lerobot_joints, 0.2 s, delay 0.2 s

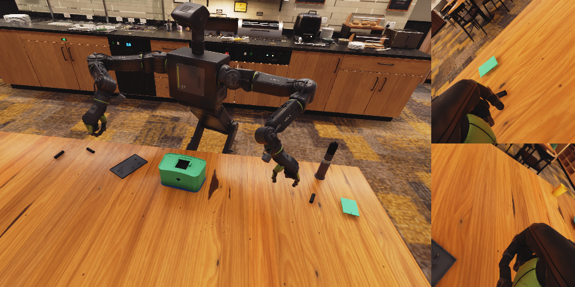R joints 89 56 -90 115 56 -72 66, 509 -218 162, 0 0 -100, 100 -3 0, 0, tips 15 43 106, 19 51 108, 6 44 69, -10 41 61, -22 40 55. L joints 14 94 -32 110 53 -92 123, 324 577 93, 1 4 -100, 15 -99 -4, 41, tips 15 -8 125, 15 -85 125, 6 -44 74, -10 -40 66, -22 -39 59. Torso joints 365. Base. Camera 1037 582 748, -73 -33 -59, -44 90 5
{"right_j1.pos": 89.4, "right_j2.pos": 55.8, "right_j3.pos": -90.3, "right_j4.pos": 114.5, "right_j5.pos": 56.0, "right_j6.pos": -72.5, "right_j7.pos": 66.3, "right_grip.pos": 0, "right_thumb_x.pos": 15.1, "right_thumb_y.pos": 43.4, "right_thumb_z.pos": 106.5, "right_index_x.pos": 19.3, "right_index_y.pos": 50.7, "right_index_z.pos": 108.0, "right_middle_x.pos": 6.4, "right_middle_y.pos": 43.8, "right_middle_z.pos": 68.6, "right_ring_x.pos": -9.8, "right_ring_y.pos": 40.7, "right_ring_z.pos": 60.9, "right_little_x.pos": -21.6, "right_little_y.pos": 39.8, "right_little_z.pos": 55.4, "left_j1.pos": 14.2, "left_j2.pos": 93.7, "left_j3.pos": -32.1, "left_j4.pos": 110.4, "left_j5.pos": 52.8, "left_j6.pos": -92.0, "left_j7.pos": 123.1, "left_grip.pos": 43, "left_thumb_x.pos": 15.2, "left_thumb_y.pos": -8.4, "left_thumb_z.pos": 124.6, "left_index_x.pos": 15.2, "left_index_y.pos": -85.2, "left_index_z.pos": 125.3, "left_middle_x.pos": 6.4, "left_middle_y.pos": -43.6, "left_middle_z.pos": 74.3, "left_ring_x.pos": -10.1, "left_ring_y.pos": -40.2, "left_ring_z.pos": 65.7, "left_little_x.pos": -21.5, "left_little_y.pos": -39.1, "left_little_z.pos": 59.3, "t1.pos": 364.7, "forward.pos": 0.0, "left.pos": 0.0, "turn_left.pos": 0.0}

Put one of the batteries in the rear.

{"right_j1.pos": 89.4, "right_j2.pos": 55.7, "right_j3.pos": -90.3, "right_j4.pos": 114.5, "right_j5.pos": 56.0, "right_j6.pos": -72.5, "right_j7.pos": 66.3, "right_grip.pos": 0, "right_thumb_x.pos": 18.1, "right_thumb_y.pos": 50.4, "right_thumb_z.pos": 102.4, "right_index_x.pos": 20.3, "right_index_y.pos": 44.6, "right_index_z.pos": 104.0, "right_middle_x.pos": 6.3, "right_middle_y.pos": 43.8, "right_middle_z.pos": 68.5, "right_ring_x.pos": -9.8, "right_ring_y.pos": 40.6, "right_ring_z.pos": 60.9, "right_little_x.pos": -21.4, "right_little_y.pos": 39.8, "right_little_z.pos": 55.4, "left_j1.pos": 18.0, "left_j2.pos": 84.5, "left_j3.pos": -28.4, "left_j4.pos": 89.2, "left_j5.pos": 56.3, "left_j6.pos": -105.9, "left_j7.pos": 131.6, "left_grip.pos": 42, "left_thumb_x.pos": 15.1, "left_thumb_y.pos": -8.6, "left_thumb_z.pos": 124.5, "left_index_x.pos": 15.3, "left_index_y.pos": -84.9, "left_index_z.pos": 125.2, "left_middle_x.pos": 6.4, "left_middle_y.pos": -43.6, "left_middle_z.pos": 74.4, "left_ring_x.pos": -10.1, "left_ring_y.pos": -40.0, "left_ring_z.pos": 65.0, "left_little_x.pos": -21.5, "left_little_y.pos": -39.1, "left_little_z.pos": 59.4, "t1.pos": 364.7, "forward.pos": 0.0, "left.pos": -0.1, "turn_left.pos": 0.0}
